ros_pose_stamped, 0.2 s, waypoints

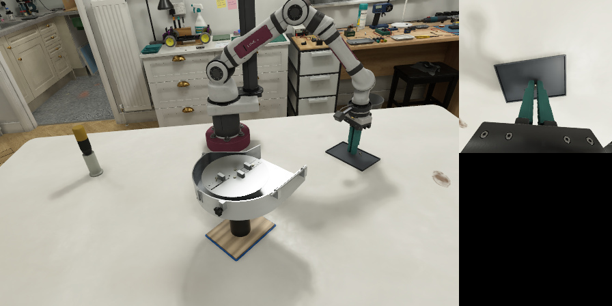R 149 423 22, 0 0 -100, -93 -36 0, 6. Camera 993 50 613, -83 -4 -56, 1 100 -9
pose: {position: {x: 0.1493, y: 0.4225, z: 0.0222}, orientation: {x: 0.823, y: -0.567, z: -0.002, w: 0.000}}
gripper: {position: 0.0060}

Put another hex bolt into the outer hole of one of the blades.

pose: {position: {x: 0.1503, y: 0.4235, z: 0.0221}, orientation: {x: 0.893, y: -0.450, z: -0.002, w: 0.001}}
gripper: {position: 0.0000}
